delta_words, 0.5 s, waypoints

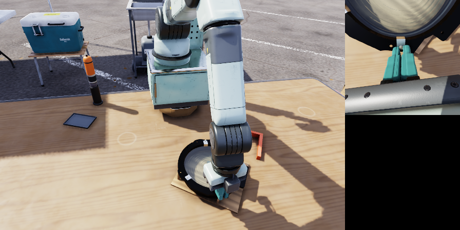R 148 524 322, 10 99 4, 95 -11 29, 6. Camera 591, 1 62 79, 100 -2 0

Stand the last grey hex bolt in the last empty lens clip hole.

R right 7 down 1 away 5 tipaway 1 ccw 51 close 6
